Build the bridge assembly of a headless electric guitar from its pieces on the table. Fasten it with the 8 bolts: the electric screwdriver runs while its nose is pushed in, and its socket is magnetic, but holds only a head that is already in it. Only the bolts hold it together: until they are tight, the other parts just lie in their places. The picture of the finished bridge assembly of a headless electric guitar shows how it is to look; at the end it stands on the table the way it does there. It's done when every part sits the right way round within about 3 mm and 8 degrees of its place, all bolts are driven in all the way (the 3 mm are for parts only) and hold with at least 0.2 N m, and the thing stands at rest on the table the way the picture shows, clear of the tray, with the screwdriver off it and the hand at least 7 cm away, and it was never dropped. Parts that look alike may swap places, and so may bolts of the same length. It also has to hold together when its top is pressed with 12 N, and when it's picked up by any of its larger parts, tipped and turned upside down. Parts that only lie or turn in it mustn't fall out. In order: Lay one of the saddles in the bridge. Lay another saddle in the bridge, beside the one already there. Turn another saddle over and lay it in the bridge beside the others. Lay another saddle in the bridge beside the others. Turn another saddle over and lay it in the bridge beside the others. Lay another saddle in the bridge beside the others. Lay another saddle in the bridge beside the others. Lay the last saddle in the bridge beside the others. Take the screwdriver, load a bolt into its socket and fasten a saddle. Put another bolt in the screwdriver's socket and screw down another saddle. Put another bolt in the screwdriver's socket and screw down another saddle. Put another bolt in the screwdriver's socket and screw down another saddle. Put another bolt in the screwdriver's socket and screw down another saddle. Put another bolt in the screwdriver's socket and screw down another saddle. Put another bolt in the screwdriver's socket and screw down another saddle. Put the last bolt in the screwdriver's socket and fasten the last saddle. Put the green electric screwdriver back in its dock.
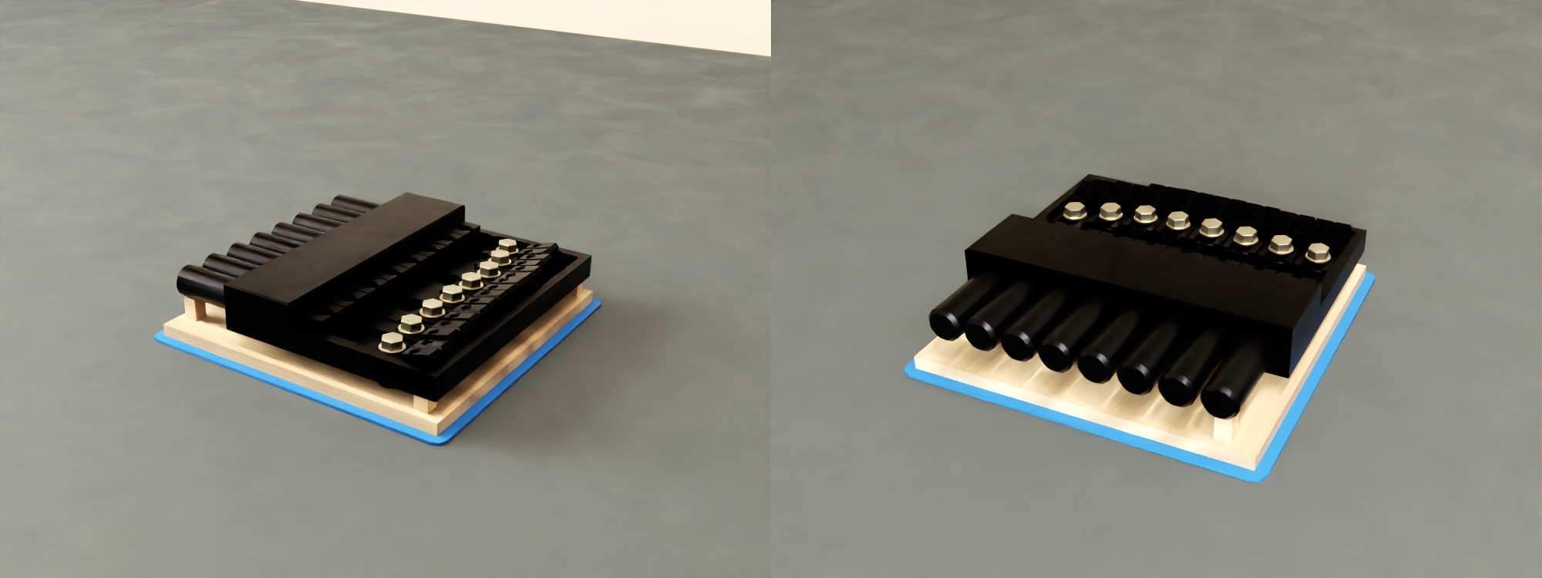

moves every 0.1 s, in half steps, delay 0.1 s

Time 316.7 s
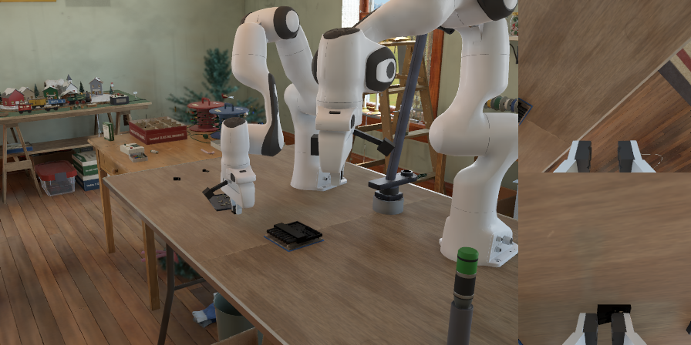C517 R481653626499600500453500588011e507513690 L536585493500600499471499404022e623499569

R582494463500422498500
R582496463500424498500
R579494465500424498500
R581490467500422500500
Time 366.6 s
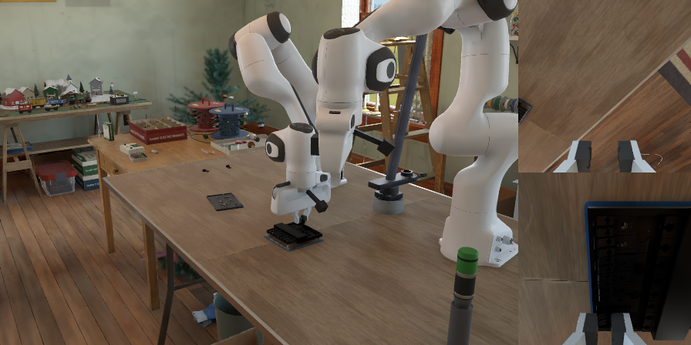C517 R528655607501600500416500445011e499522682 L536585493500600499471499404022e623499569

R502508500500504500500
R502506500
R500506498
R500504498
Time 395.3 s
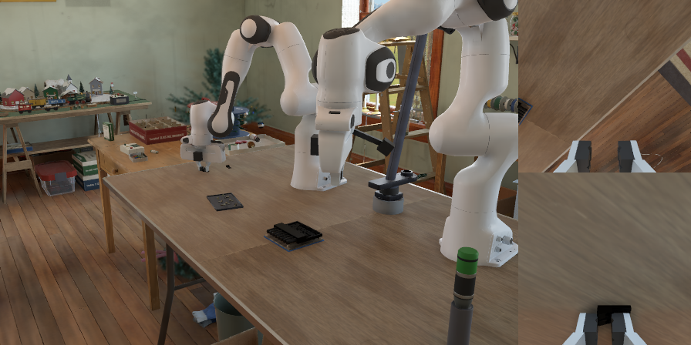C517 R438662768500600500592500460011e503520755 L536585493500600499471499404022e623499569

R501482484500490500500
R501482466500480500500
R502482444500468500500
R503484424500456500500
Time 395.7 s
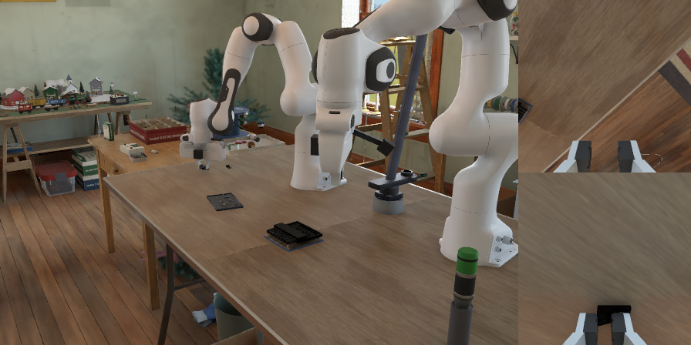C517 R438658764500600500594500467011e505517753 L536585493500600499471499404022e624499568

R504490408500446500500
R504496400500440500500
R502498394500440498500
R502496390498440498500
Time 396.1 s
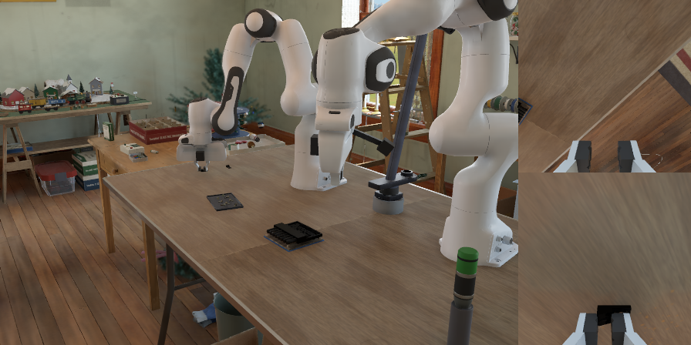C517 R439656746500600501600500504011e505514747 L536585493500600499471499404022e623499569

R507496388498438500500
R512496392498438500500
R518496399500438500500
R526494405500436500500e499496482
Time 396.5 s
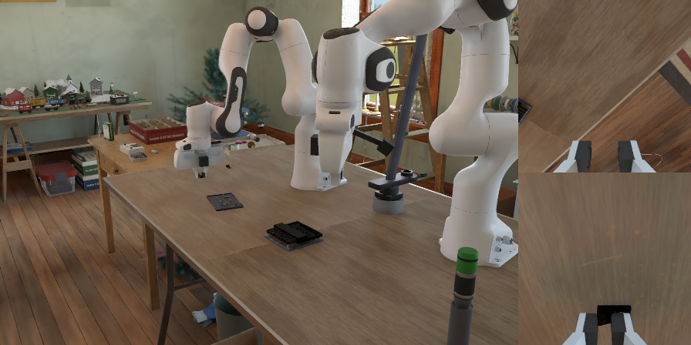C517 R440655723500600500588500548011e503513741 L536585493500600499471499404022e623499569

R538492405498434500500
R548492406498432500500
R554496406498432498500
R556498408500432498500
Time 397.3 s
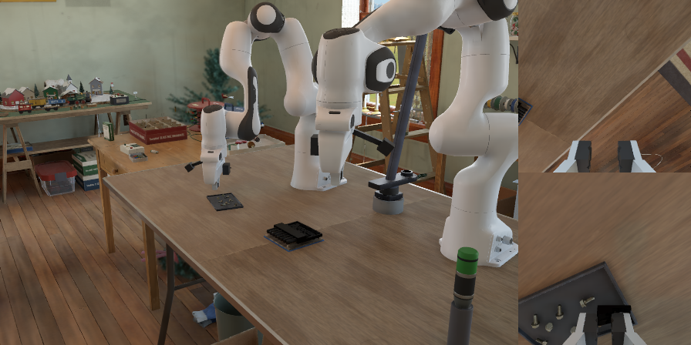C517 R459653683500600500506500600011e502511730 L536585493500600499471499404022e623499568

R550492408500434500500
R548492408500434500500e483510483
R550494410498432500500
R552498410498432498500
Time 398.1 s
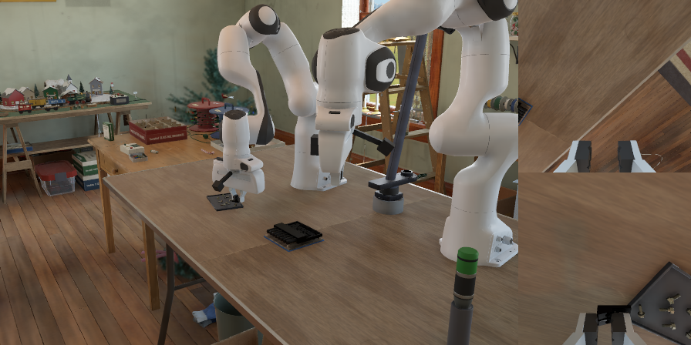C517 R481652645500600501419500558011e493516720 L536585493500600499471499404022e623499569

R577492429498438500500
R585494435498438500500
R585496437500438500500
R583498439500440498500
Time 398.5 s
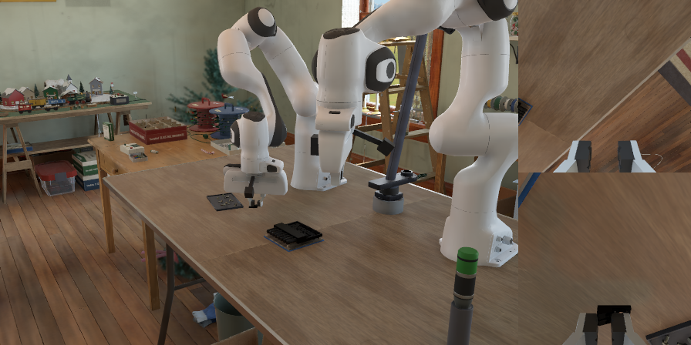C517 R496650629500600500401500514011e490519712 L536585493500600499471499404022e623499569

R585498439500440498500e480530453
R582500441498442500500
R578504445498446500500
R566508455498456500500
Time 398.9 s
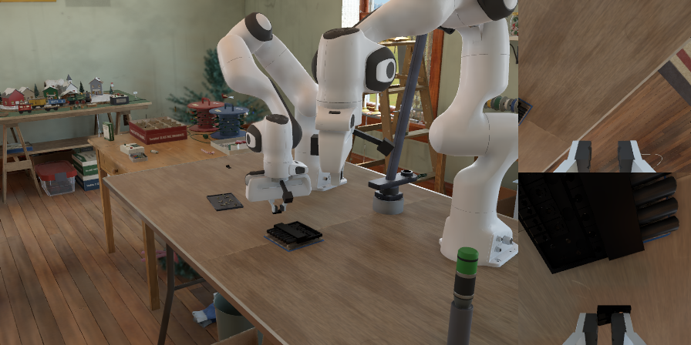C517 R514650616501600500405501470011e486525702 L536585493500600499471499404022e624499569

R549514468500468500500
R533516479500478500500
R514514491
R504510498
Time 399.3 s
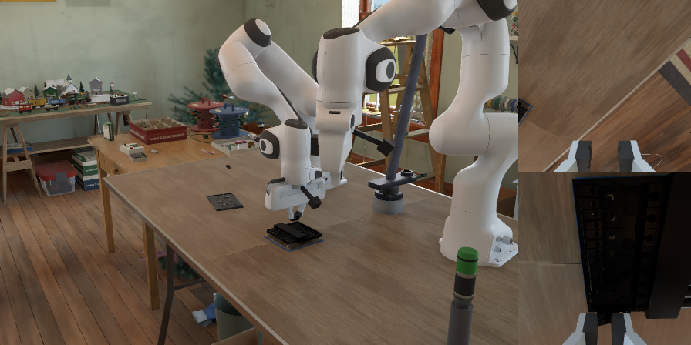C517 R525653609501600501416501446011e485530692 L536585493500600499471499404022e624499569

hold
R500502500
hold
hold
hold
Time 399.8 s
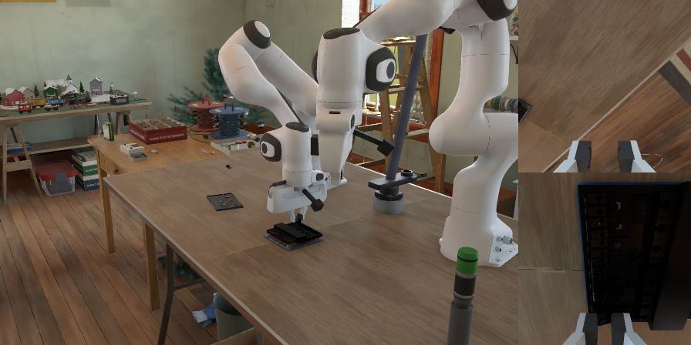C517 R525654609501600500416501445011e485531691 L536585493500600499471499404022e624499568

R500500500500498500500
hold
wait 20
R500498502500502500500
R502500504
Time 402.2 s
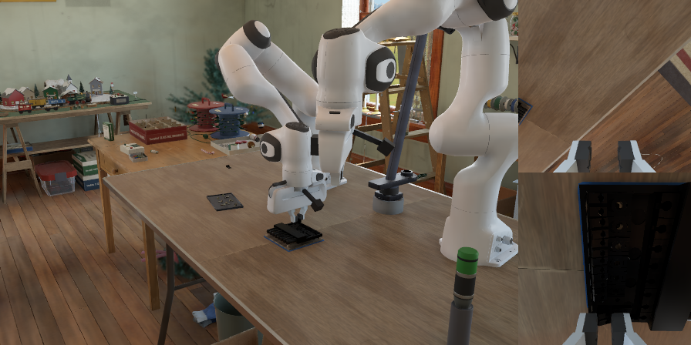C517 R525654609501600500417501445011e485531691 L536585493500600499471499404022e624499568

R502504502500502500500
R500508500500502500500
R500508500500504500500
R500508500
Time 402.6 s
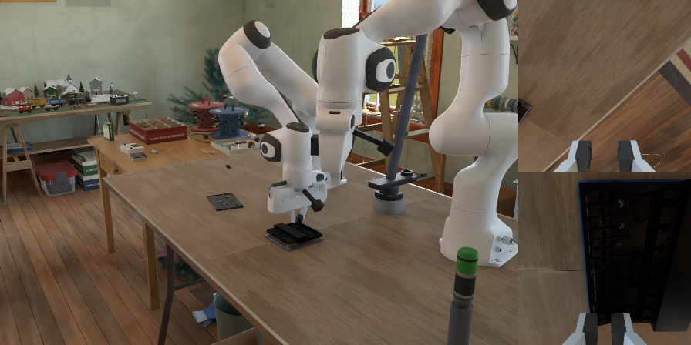C517 R526655609501600500416501446011e485531691 L536585493500600499471499404022e624499568

R502506498500502500500
R500506498
R500504500
R500504500
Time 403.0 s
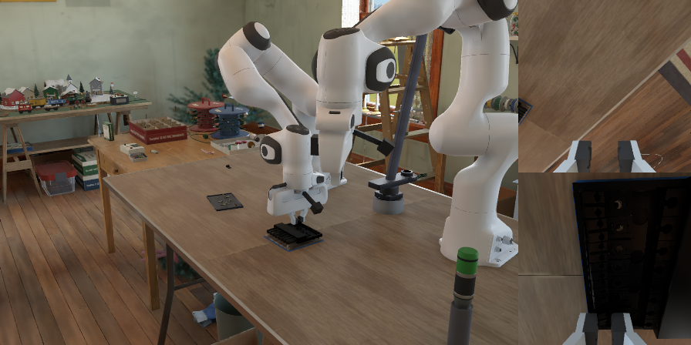C517 R526656609501600500415501448011e484532690 L536585493500600499471499404022e624499568

hold
R500500500
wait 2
Re523478487
hold
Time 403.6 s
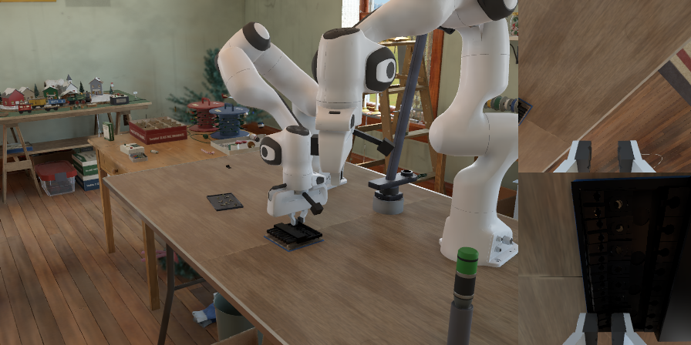C517 R526657609501600500415501448011e484533690 L536585493500600499471499404022e624499568

R500498500500500500500
R500502502500502500515
R500500500500500500508
R500500500
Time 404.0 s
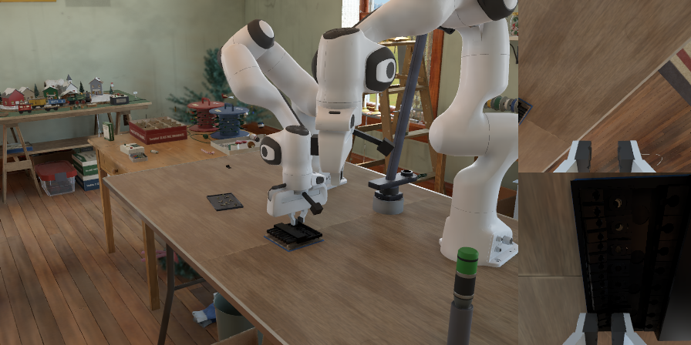C517 R526657609501600500414501448011e487530688 L536585493500600499471499404022e623499568

hold
hold
hold
R500496500500500500503
R500486498
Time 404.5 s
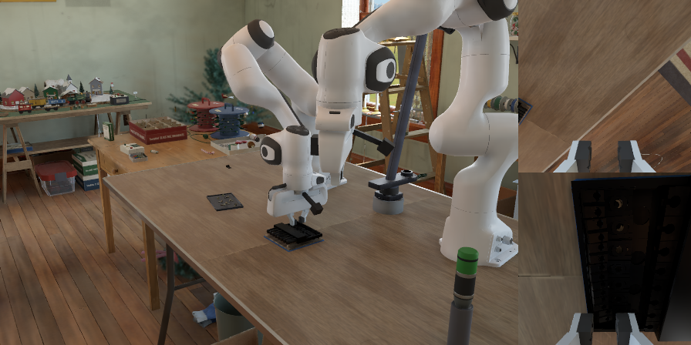C517 R526657609501600500415501448019e487530688 L536585493500600499471499404022e624499568

R500478498
R500476500
R500484502
R500492502
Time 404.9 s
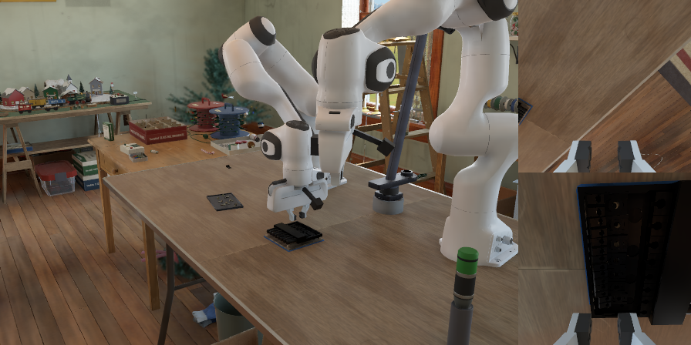C517 R526653609501600500415501448022e488527690 L536585493500600499471499404022e624499568

hold
R500500500
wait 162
R500494500
R496486502
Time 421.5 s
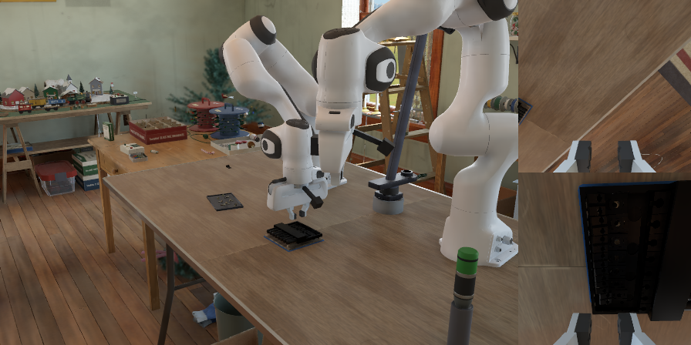C517 R526652609501600500415501448022e489527691 L536585493500600499471499404022e624499568

R488480508500502500500
R475476513500506500500
R455472518500510500500
R435472525500512500500
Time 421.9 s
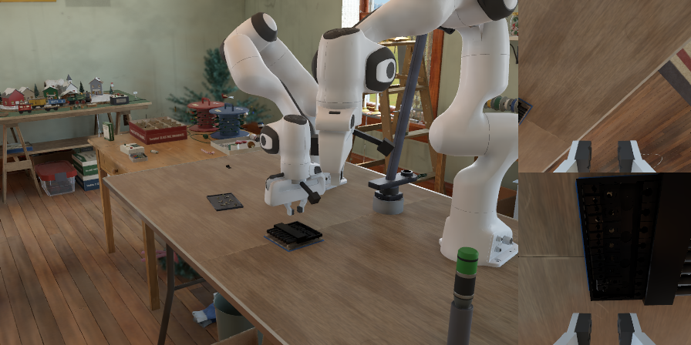C517 R523648611501600500414501450022e490524695 L536585493500600500471499404022e623499568

R419474535500516500500
R408476542500518500500
R404478546502518500500
R404478546502518500500
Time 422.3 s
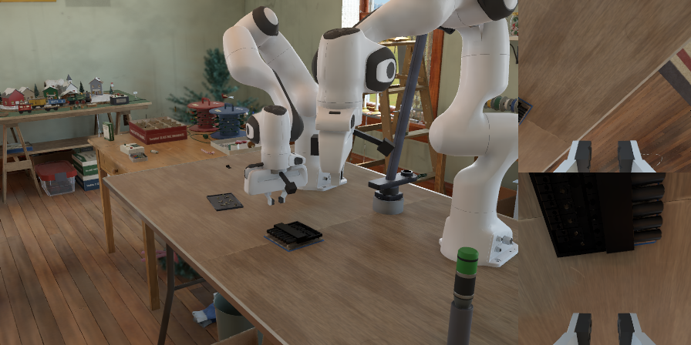C517 R507642617500600500409500459022e491518707 L536585493500600500471500404022e624499568

R406480546500520500500
R406482548500520500500
R408482548500518500500
R414480547502518500500
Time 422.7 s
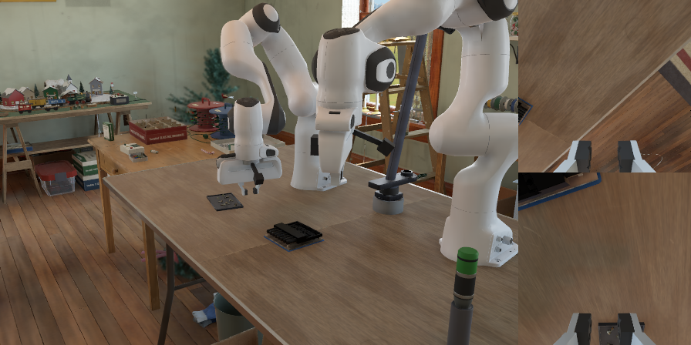C517 R487638627501600500404500472022e493516720 L536585493500600500471500404022e624499568

R420482551502520500500
R426484557500522500500
R433490569500524502500
R447496580502524502500
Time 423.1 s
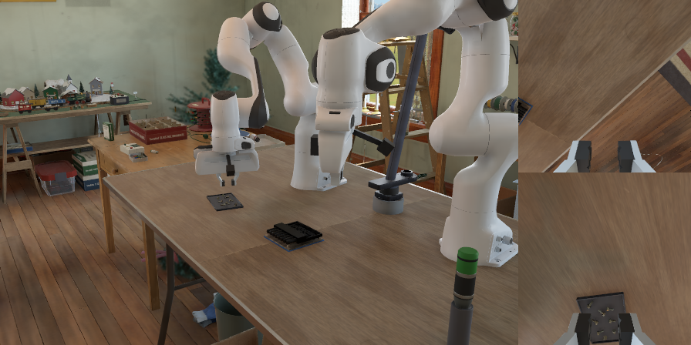C517 R470634639501600500401501486022e496515730 L536585493500600500471500404022e624499568

R458502590502526500500
R466506597500526500500
R466506601500526500500
R464502603500526500500
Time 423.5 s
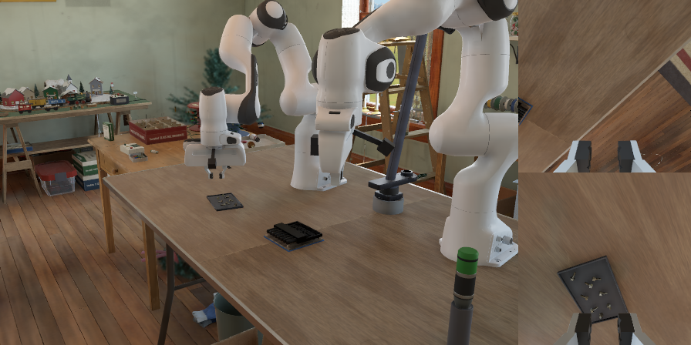C517 R460634657500600500400500505022e503512740 L536585493500600500471500404022e624499568

R464502601500526500500
R464504599502526500500
R464506599502526500500
R462504601500528500500e531498525
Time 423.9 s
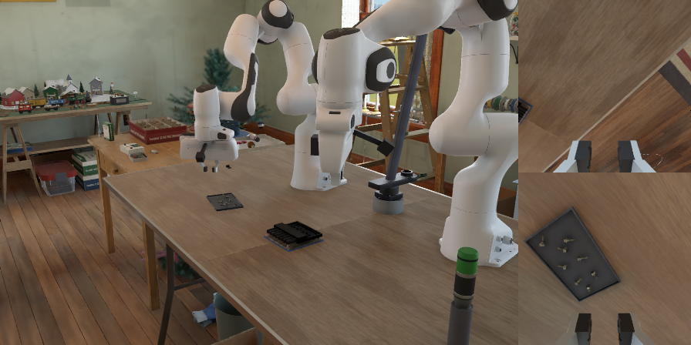C517 R453635678500600500403500523022e511511749 L536585493500600500471500404022e624499568

R464502601500528500500
R464502599502526500500
R462502599502526500500
R460502598500526500500
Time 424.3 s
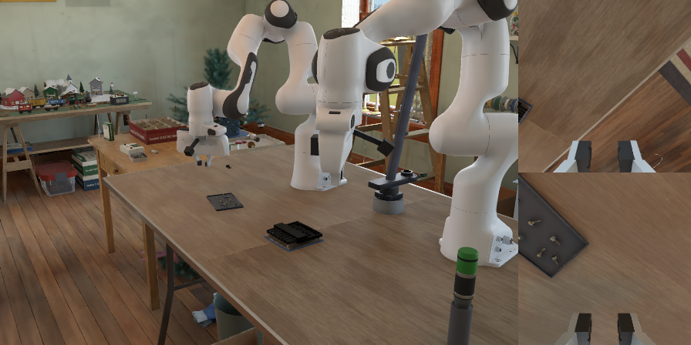C517 R445635699500600500409500542022e517511755 L536585493500600500471499404022e624499568

R464504599500526500500
R478508599502524500500
R498512596502522502500
R516516595500522502500
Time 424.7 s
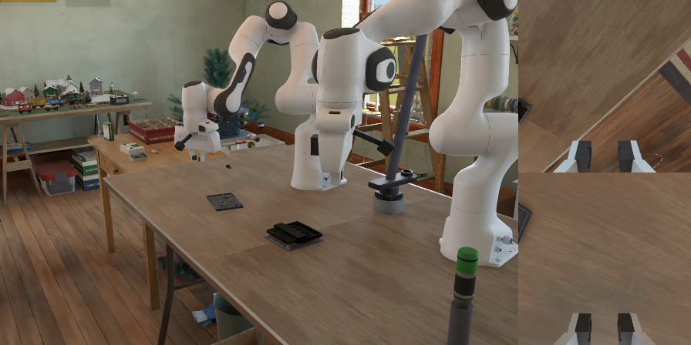C517 R438636720501600500419501558022e521513760 L536585493500600499471499404022e624499568

R530520593500520500500
R536524596502518500500
R540526596502518500500
R540524596500520500500
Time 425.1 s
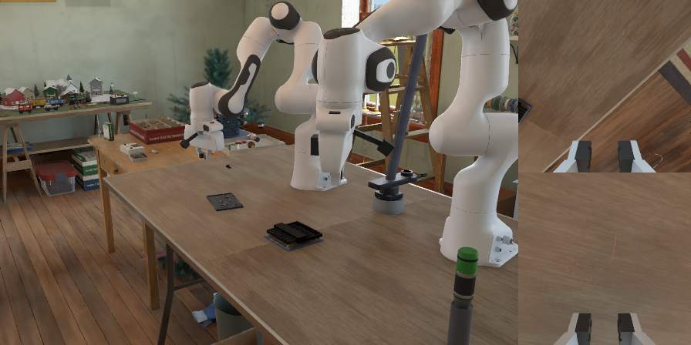C517 R443641740500600500428500570022e528513763 L536585493500600499471499404022e624499568

R540524594500520500500
R540524590500518500500
R540526590500518500500
R538530592500518500500
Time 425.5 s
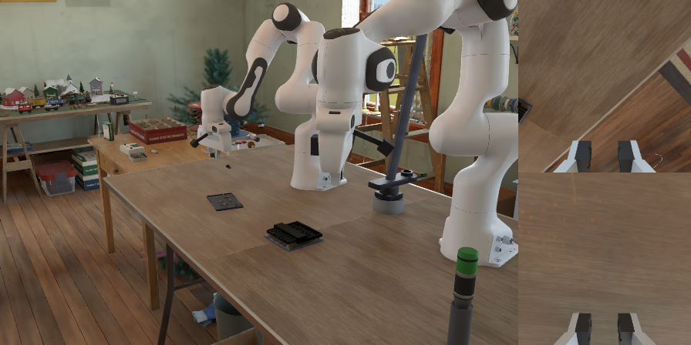C517 R452646760500600500439500579022e534514766 L536585493500600499471499404022e624499568

R535534583502516500500
R529534569502514500500
R522532549502510500500
R515530533500506500500
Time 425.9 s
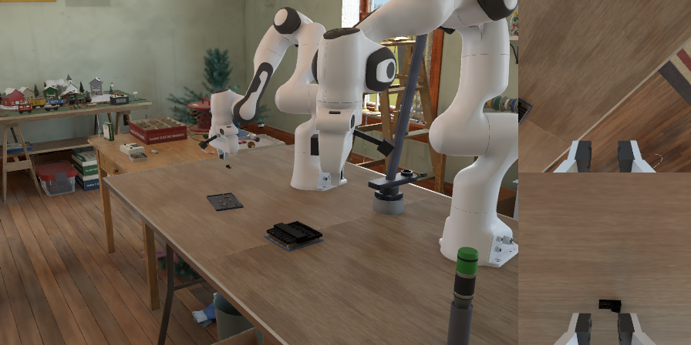C517 R459653777500600500448500586022e537518772 L536585493500600499471499404022e624499568

R507522516
R504514506
R500506500
hold
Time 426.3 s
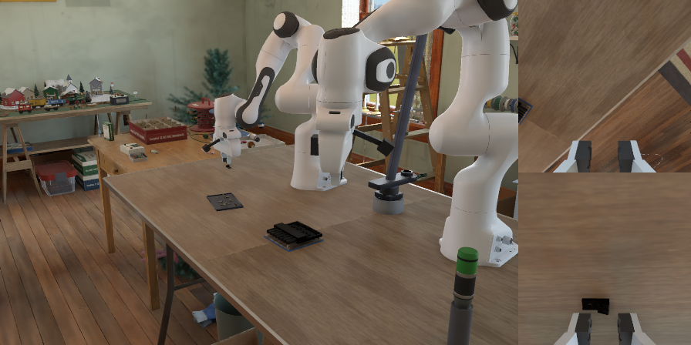C517 R462658782500600499451500587022e537521776 L536585493500600499471499404022e624499568

hold
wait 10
R502502500
R502504500
R502508498
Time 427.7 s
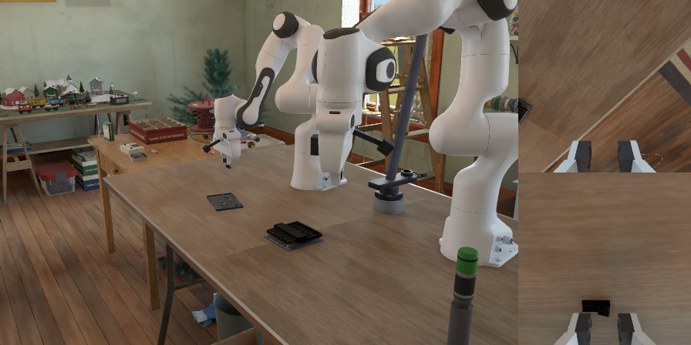C517 R462658782500600500451500587022e537522776 L536585493500600499471499404022e624499568

R502512500
R502516500
R500514500
R500510500
